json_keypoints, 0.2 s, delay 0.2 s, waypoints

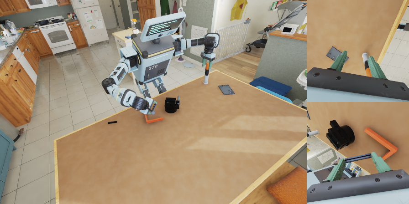R 506 -294 890, -33 59 -74, 23 -71 -67, 74. L 447 284 1009, 0 0 -100, -100 1 0, 60. Base. Camera 1265 -639 1617, -70 33 -63, 50 86 -11
{"right": {"points": [545.4, -364.5, 978.7, 495.2, -260.5, 921.3, 516.8, -327.5, 858.6]}, "left": {"points": [447.3, 283.8, 1129.1, 406.8, 284.0, 1009.2, 487.2, 283.1, 1009.0]}, "base": [0.0, 0.0, 0.000]}

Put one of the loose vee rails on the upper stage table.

{"right": {"points": [554.6, -281.5, 990.9, 513.4, -181.4, 924.1, 494.4, -252.6, 882.6]}, "left": {"points": [447.7, 283.9, 1128.8, 407.1, 284.1, 1008.9, 487.5, 283.2, 1008.7]}, "base": [0.0, -0.3, 0.000]}
